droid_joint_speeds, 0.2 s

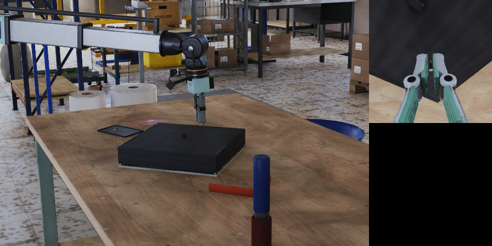R joints 42 86 246 246 2 -83 -36, 768 -639 117, 6 0 -100, 11 99 1, 6. Torso joints 685. Base. Camera -26 -2357 583, 38 89 -25, 92 -40 -2

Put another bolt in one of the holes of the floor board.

[-0.10, -0.02, 0.030, 0.030, 0.10, 0.41, 0.55, 1.00, 0.000, 0.000, 0.000, 0.00]
